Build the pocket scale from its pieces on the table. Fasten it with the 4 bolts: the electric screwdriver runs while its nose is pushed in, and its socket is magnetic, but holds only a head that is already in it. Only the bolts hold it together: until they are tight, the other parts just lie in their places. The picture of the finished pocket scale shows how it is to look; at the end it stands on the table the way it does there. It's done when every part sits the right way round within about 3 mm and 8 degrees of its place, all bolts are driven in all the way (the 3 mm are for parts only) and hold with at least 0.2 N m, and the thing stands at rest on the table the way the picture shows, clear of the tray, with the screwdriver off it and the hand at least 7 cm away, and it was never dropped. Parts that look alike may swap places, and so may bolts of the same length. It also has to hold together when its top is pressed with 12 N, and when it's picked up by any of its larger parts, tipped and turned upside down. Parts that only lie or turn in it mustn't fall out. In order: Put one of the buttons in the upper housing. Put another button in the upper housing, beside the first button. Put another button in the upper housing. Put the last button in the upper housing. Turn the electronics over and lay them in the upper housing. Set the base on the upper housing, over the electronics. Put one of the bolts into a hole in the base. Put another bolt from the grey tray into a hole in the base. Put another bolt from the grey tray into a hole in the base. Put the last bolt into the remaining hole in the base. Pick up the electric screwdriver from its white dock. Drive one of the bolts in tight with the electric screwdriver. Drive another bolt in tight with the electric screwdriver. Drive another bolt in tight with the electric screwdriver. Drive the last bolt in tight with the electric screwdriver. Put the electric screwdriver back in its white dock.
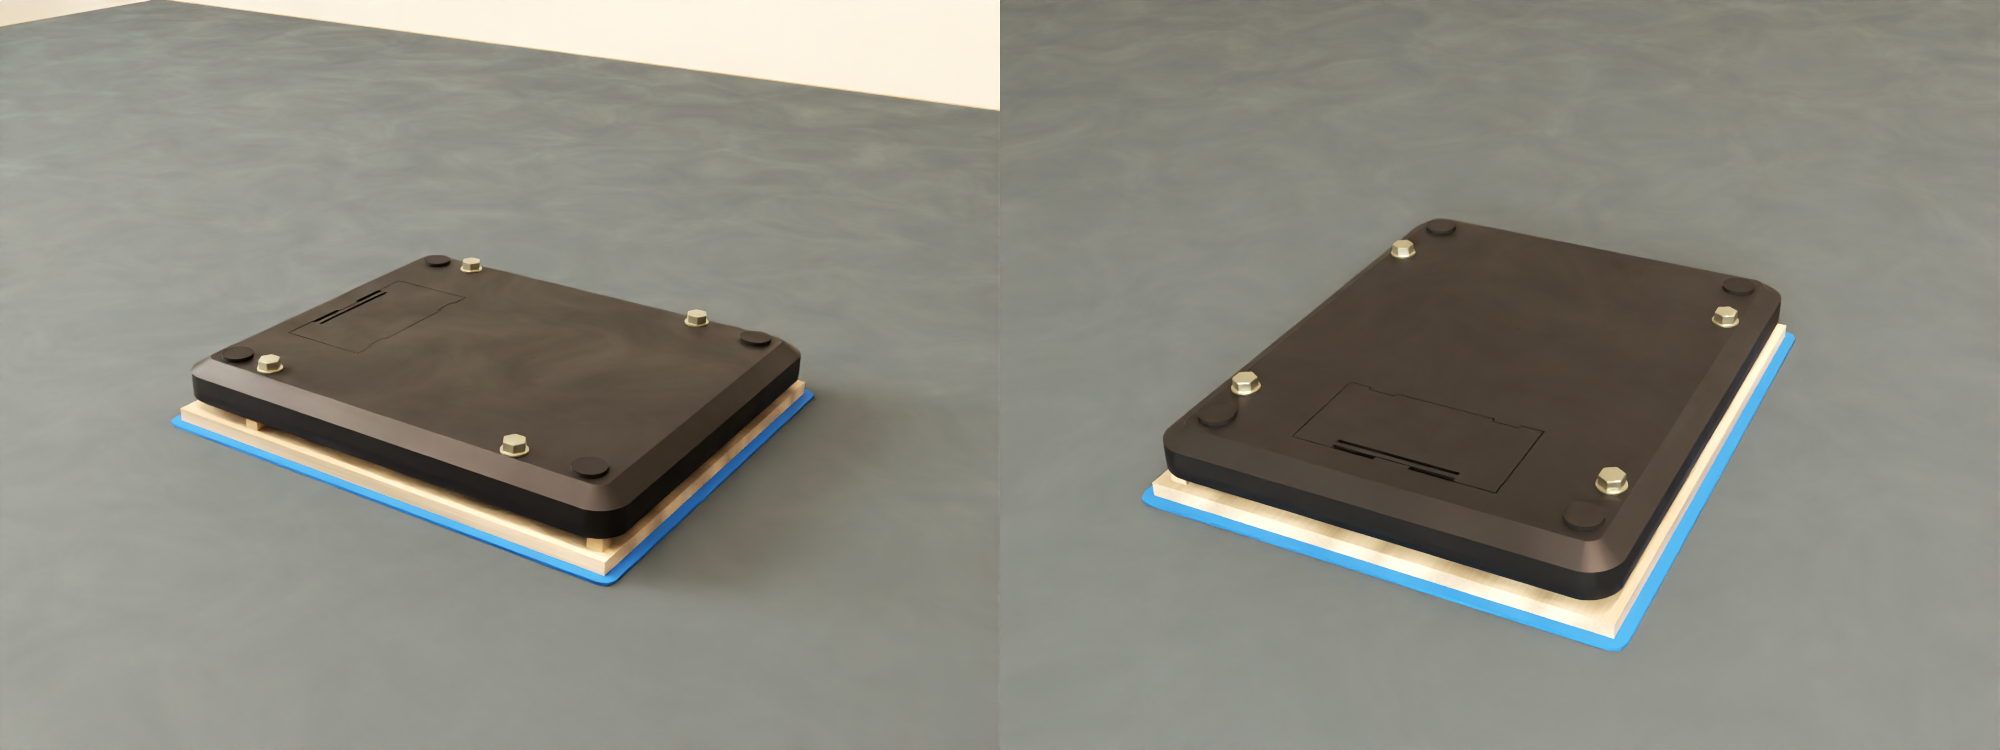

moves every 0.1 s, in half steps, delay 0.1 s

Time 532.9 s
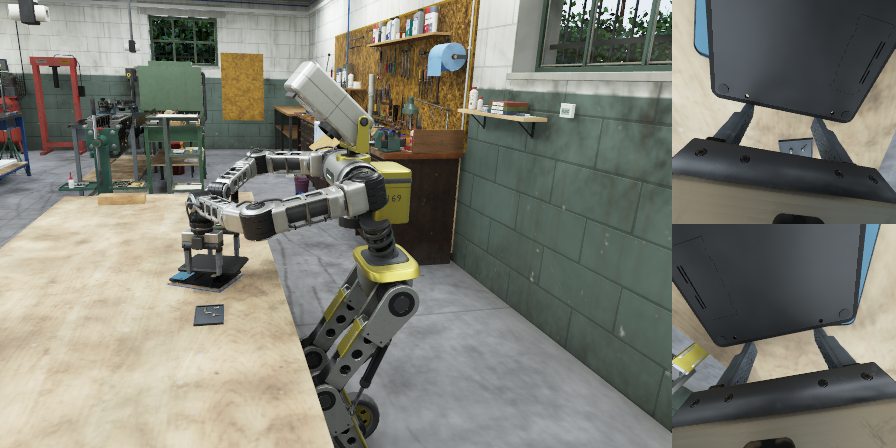C516 R407644652503600505401502515080e428576717 L400644610501600498599498485080e451587561

R478512498491516504500 L463518547508516499500
R486520493491510504500 L481524538508510499500
R492520486 L495524530
R493516483 L502518527
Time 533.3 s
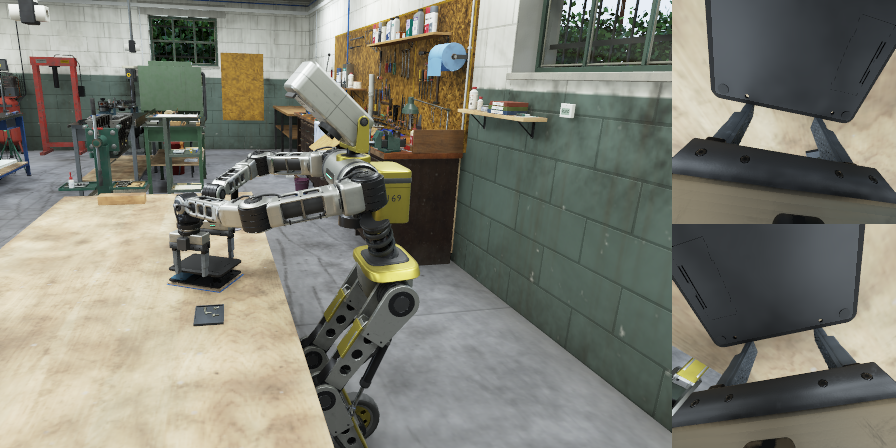C516 R403647656503600504404502528080e429578719 L391647615501600498596498473080e448587574

L506510526
hold
hold
hold
